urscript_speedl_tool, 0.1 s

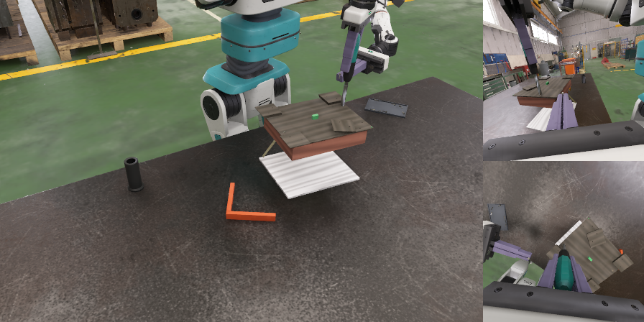R 296 487 1115, -7 100 4, -52 0 -85, 27. L 319 588 1253, -73 14 -66, -67 0 74, 2. Base. Camera 802, 0 59 81, 100 0 0

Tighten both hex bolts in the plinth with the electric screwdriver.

speedl(in_tool([0.004, -0.001, 0.000, 0.05, -0.01, 0.54]), a=5) # right
rq_move(255) # right
speedl(in_tool([0.000, 0.000, 0.000, 0.00, 0.00, 0.00]), a=5) # left
rq_move(255) # left
set_base([0.000, 0.000, 0.00])
